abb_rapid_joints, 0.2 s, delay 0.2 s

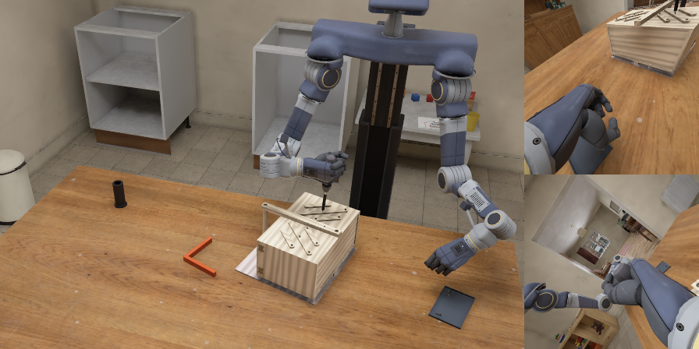R joints 48 26 -48 88 115 -94 18, 374 -66 363, -70 71 10, 71 70 0, 0, tips 35 64 103, 20 38 67, 5 37 67, -9 33 63, -22 31 61. L joints 33 26 -10 67 48 -98 -56, 459 243 87, -30 -30 -91, -71 71 0, 4, tips 18 -33 107, 18 -61 108, 6 -43 74, -10 -40 66, -22 -39 60. Torso joints 652. Base. Camera 1864 80 1230, -81 -23 -53, -28 96 2
T_ROB_R: MoveAbsJ [48.3,25.8,-48.3,87.6,114.7,-93.9,18.3], vmax, fine, tool0;
T_ROB_R: g_MoveTo 0.0;
T_ROB_R: Set_thumb [34.9,64.1,102.6];
T_ROB_R: Set_index [19.9,38.4,66.9];
T_ROB_R: Set_middle [5.2,37.0,67.0];
T_ROB_R: Set_ring [-9.2,33.0,62.8];
T_ROB_R: Set_little [-21.9,31.2,60.5];
T_ROB_L: MoveAbsJ [33.1,26.0,-10.2,67.4,47.9,-97.6,-56.1], vmax, fine, tool0;
T_ROB_L: g_MoveTo 3.8;
T_ROB_L: Set_thumb [17.8,-33.2,106.6];
T_ROB_L: Set_index [18.1,-60.8,107.7];
T_ROB_L: Set_middle [5.9,-43.3,73.8];
T_ROB_L: Set_ring [-10.2,-40.1,66.1];
T_ROB_L: Set_little [-21.6,-39.4,59.9];
Set_torso [651.9];
Set_base [0.0,0.0,0.0];

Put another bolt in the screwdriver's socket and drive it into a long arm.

T_ROB_R: MoveAbsJ [51.2,22.4,-47.2,90.4,115.0,-98.0,12.8], vmax, fine, tool0;
T_ROB_R: Set_thumb [34.1,64.4,102.2];
T_ROB_R: Set_index [20.8,44.9,59.0];
T_ROB_R: Set_middle [5.0,44.0,60.0];
T_ROB_R: Set_ring [-10.5,43.0,53.8];
T_ROB_R: Set_little [-21.5,39.2,47.6];
T_ROB_L: g_MoveTo 4.1;
T_ROB_L: Set_thumb [17.8,-33.3,106.6];
T_ROB_L: Set_index [18.0,-61.0,108.4];
T_ROB_L: Set_middle [5.7,-43.8,73.6];
T_ROB_L: Set_ring [-10.3,-40.4,65.4];
T_ROB_L: Set_little [-21.4,-39.4,60.0];
Set_base [0.1,0.0,0.0];
